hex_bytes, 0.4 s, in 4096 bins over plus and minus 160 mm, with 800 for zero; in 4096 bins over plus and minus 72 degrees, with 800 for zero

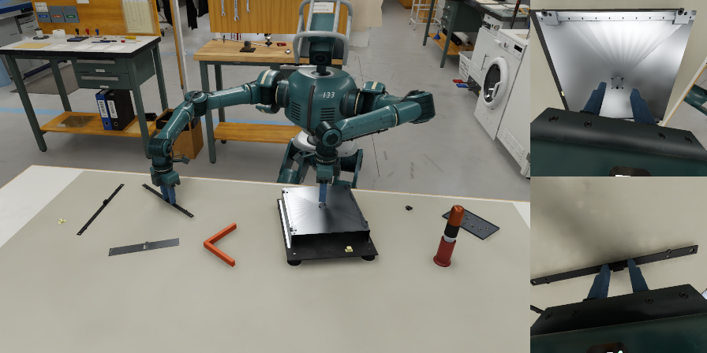R -361 797 1132, 1 100 0, 74 0 -67, 32. L 172 691 997, 0 100 0, 16 0 99, 44. Base. Camera 822, -1 53 85, 100 2 0

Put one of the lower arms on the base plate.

808808801800800800FB68008008008008008009AB800800800
